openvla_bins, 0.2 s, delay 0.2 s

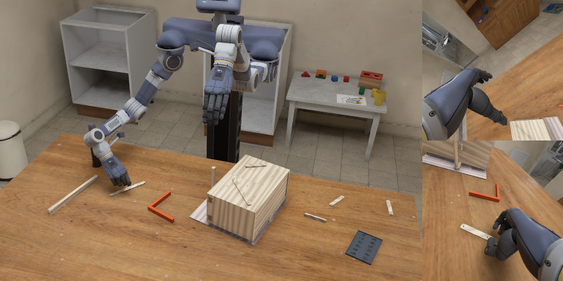R -364 182 1932, 22 73 65, 58 44 -69, 12, tips 17 28 106, 17 66 107, 6 43 74, -10 40 66, -21 39 60. L 4 -89 1392, -2 85 53, 28 -51 81, 96, tips 15 12 123, 21 -106 124, 4 -106 125, -13 -107 122, -28 -104 102. Base. Camera 1230, 2 -85 -53

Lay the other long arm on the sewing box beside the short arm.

128 136 133 128 128 128 32 128 128 128 128 128 128 128 128 128 128 128 128 128 128 128 128 128 128 128 128 128 255 128 128 128 128 128 128 128 128 128 128 128 128 128 128 128 128 128 128
